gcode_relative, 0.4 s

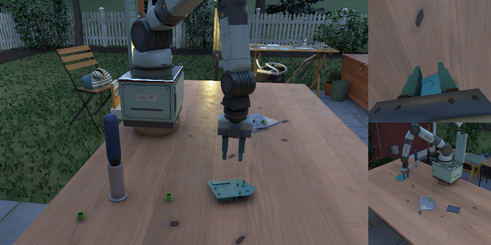R 306 -316 821, 0 1 -100, 100 -6 0, 36. Camera 261 -1102 1241, -12 92 -38, 99 13 0

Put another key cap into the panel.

G91 G1 X-64.8 Y-66.8 Z0.8 A0.2 B-0.2 C7.5 S36.1
